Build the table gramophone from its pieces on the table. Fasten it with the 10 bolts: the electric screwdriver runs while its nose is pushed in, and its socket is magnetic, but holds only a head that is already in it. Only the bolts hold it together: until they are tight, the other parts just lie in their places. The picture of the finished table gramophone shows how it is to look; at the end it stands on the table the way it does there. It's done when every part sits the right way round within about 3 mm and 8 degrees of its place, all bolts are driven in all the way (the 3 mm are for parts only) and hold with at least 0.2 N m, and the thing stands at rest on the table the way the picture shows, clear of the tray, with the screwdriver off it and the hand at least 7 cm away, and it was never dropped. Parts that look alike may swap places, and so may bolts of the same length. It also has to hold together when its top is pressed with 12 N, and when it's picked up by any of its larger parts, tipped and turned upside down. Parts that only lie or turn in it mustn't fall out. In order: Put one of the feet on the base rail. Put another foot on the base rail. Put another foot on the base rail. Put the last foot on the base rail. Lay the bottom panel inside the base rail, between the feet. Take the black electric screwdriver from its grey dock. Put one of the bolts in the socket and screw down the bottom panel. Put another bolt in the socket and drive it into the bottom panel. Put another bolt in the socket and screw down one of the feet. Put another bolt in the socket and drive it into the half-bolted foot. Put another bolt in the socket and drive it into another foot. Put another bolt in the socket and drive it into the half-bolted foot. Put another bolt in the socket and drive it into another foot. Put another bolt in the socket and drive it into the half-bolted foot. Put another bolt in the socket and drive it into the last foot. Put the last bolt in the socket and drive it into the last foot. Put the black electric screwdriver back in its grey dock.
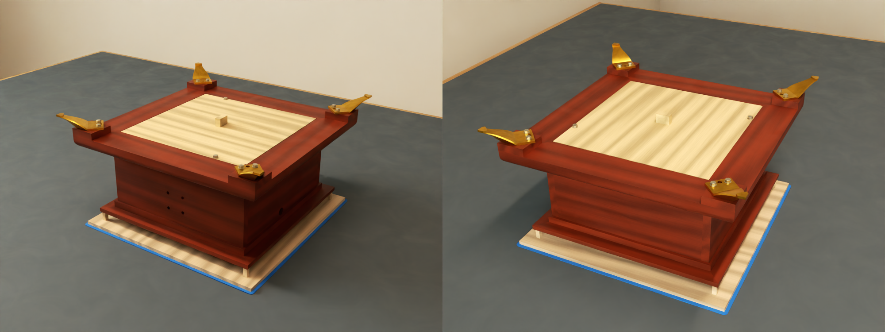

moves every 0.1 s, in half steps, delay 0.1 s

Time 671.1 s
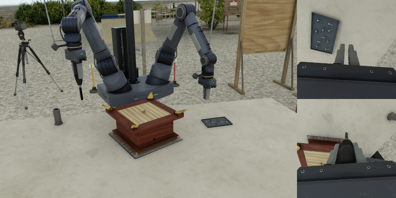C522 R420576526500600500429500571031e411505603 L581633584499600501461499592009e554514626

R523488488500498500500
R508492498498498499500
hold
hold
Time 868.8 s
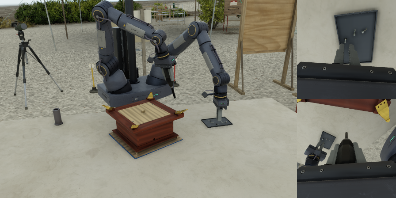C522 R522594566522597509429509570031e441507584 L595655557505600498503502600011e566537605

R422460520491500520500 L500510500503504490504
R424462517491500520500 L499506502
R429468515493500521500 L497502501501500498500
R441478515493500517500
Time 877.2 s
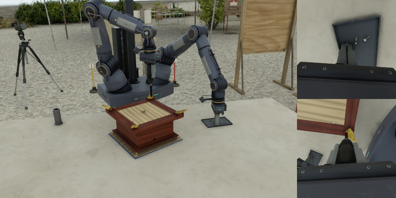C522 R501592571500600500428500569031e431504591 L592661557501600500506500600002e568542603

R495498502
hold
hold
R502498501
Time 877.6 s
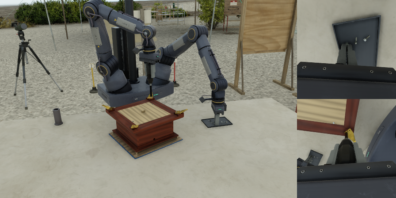C522 R501592571501600500428501569031e431504592 L592661557501600500506500600002e568542603

hold
R499500502
hold
hold
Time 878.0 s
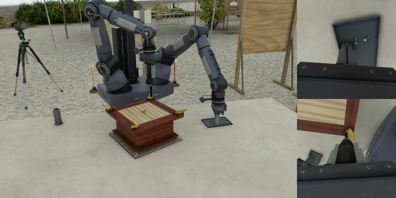C522 R501593571501600500428501569031e431504591 L592661557501600500506500600002e568542603

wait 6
L499498502
R499498502 L499494502
R499502502 L499488502500498504500
R499508502 L500482504498494508500
R499510502 L502478508493488517500
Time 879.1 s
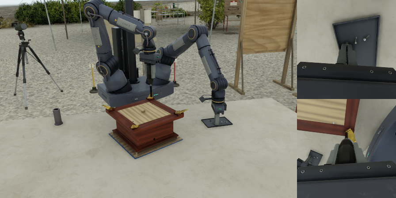C522 R501593571501600500428501569031e432504591 L592659557499600500505500600002e569541604

R497510501 L505476512491484525500
R497510501 L506480515491480532500
R497510501 L506482515491478536500
L506482515490476538500
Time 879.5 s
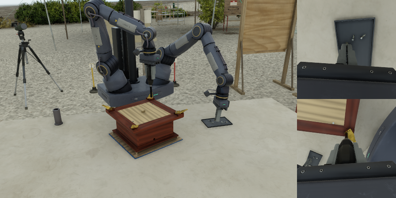C522 R501594571501600500428501569031e432504591 L593655559481598493492506599002e580541613

L507482516491476541500
L506482517493476540500
R499508502 L505484516496478539500
L503484515497482537500e540534534
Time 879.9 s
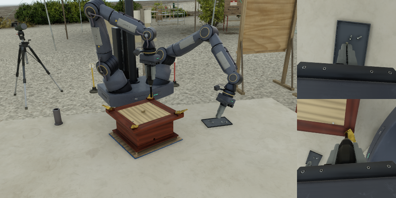C522 R501595571500600500428501569031e432504591 L594651563456588482472506596002e590546623

L503486511498486531500
L502490508499488522500
L500494504499494513500
L500496504
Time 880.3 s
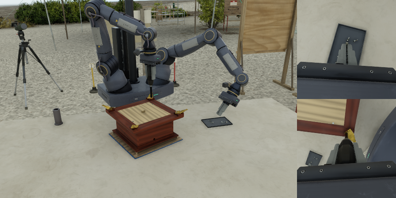C522 R501595571500600500428500569031e432504591 L595649565441577475462501592002e595551627

hold
L497498501500498500500
R497508501
L499498502500500500500
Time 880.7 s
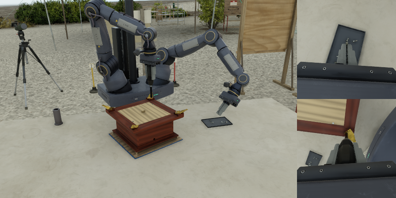C522 R501595571500600500428500569031e433504591 L595649565440576475461500592002e595551627

hold
hold
hold
hold
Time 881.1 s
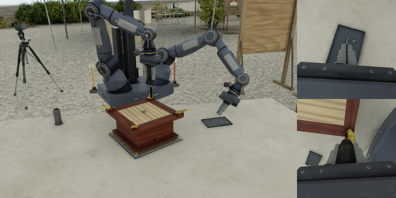C522 R501595571500600500428500569031e433504591 L595649565440576475461500592002e595551627

hold
hold
hold
R497508501
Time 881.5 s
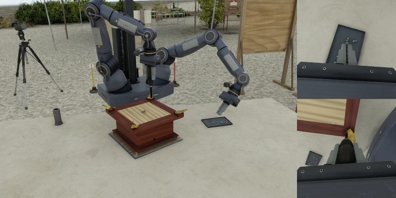C522 R501595571500600500428500569031e433504591 L595649565440576475461500592002e595551627

hold
hold
hold
hold
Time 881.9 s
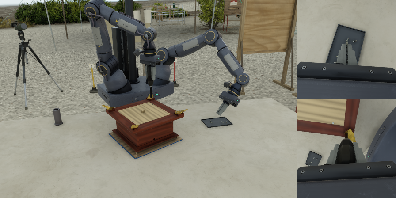C522 R501595571500600500428500569031e433504591 L595649565440576475461500592002e595551627

hold
hold
hold
R497508501
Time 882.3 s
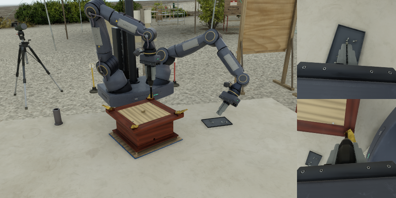C522 R501595571500600500428500569031e433504591 L595649565440576475461500592002e595551627

hold
hold
hold
hold
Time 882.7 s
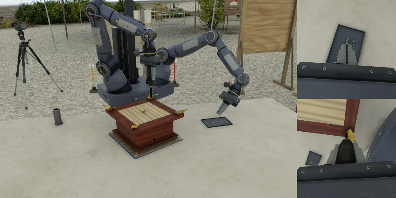C522 R501596571500600500428500569031e433504590 L595649565440576475461500592002e595551627

hold
hold
hold
hold
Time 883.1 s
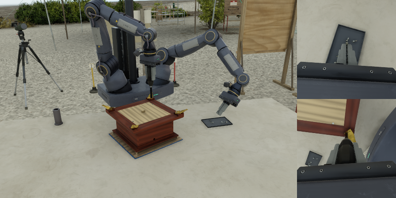C522 R501596571500600500428500569031e433504590 L595649565440576475461500592002e595551627

hold
R497508501
hold
hold
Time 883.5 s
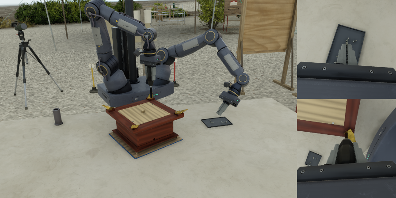C522 R501596571500600500428500569031e433504590 L595649565440576475461500592002e595551627

hold
hold
hold
hold
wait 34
